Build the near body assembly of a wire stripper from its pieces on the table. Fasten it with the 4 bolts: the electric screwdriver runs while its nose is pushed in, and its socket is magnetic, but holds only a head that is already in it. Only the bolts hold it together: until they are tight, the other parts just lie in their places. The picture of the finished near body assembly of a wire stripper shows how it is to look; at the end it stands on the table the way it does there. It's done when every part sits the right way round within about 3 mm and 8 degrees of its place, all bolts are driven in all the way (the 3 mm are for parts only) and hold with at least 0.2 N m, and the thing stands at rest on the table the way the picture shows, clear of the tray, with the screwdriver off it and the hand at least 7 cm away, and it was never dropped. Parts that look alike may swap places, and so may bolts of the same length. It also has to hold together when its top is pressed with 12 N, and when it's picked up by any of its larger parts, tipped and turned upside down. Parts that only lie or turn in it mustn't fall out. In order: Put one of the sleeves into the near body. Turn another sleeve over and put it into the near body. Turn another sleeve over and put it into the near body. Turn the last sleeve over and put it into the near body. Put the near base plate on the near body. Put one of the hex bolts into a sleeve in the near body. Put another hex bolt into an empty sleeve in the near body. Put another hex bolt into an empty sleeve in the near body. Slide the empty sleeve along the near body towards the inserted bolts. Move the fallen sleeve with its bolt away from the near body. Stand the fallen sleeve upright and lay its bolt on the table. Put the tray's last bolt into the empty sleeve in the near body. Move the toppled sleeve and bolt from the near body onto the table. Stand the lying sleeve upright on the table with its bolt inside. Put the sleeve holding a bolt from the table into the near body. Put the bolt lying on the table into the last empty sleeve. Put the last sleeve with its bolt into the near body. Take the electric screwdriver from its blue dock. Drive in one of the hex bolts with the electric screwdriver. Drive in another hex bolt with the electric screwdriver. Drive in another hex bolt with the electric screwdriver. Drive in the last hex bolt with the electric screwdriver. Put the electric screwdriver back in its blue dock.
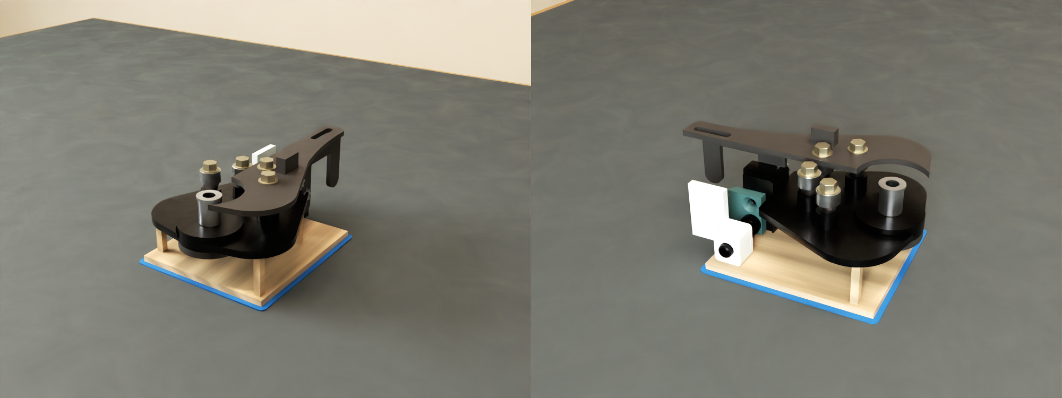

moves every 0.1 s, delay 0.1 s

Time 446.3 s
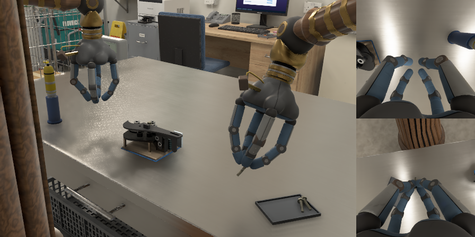C522 R535596436470592475504527596006t500491679i511502680m501517678r482499678e587488363 L437597531500600500400500492028t500524679i524500679m500476679r477501679e348504482

R461484530512496487500
R461485529512496488500
R462486529512496487500
R461487529511497487500
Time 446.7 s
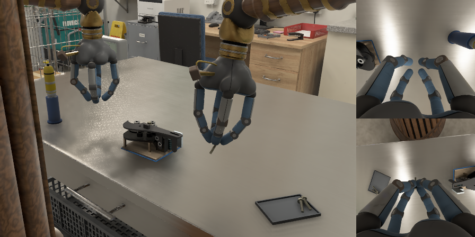C522 R519590450490599491501509600006t500491679i511502680m501517678r482499678e586491375 L437597531500600500400500492028t500524679i524500679m500476679r477501679e348504482

R459487529511496487500
R459489530512496487500e484517552
R459492531513496487500
R459494530513496488500
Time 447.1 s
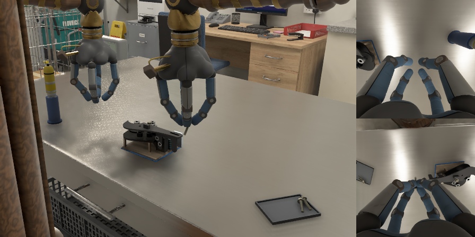C522 R502586464509599509496491600006t500491679i511502680m501517678r482499678e579499397 L437597531500600500400499492028t500524679i524500679m500476679r477501679e348504482

R458496529513496488500
R458497530514495488500
R459499530514495488500
R461502529514496488500e459516548
